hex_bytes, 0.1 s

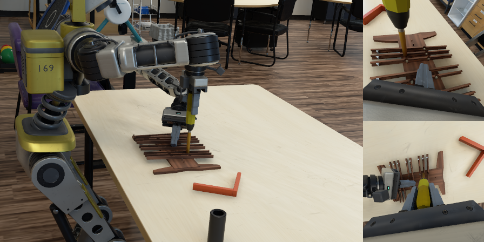R 74 543 1601, 1 100 0, 37 0 -93, 31. L 22 685 1646, -11 62 -78, -99 0 14, 0. Base. Camera 1481, 2 34 94, 100 -7 0

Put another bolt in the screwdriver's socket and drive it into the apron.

800800800800800800CFD800800800800800800FFF800800800
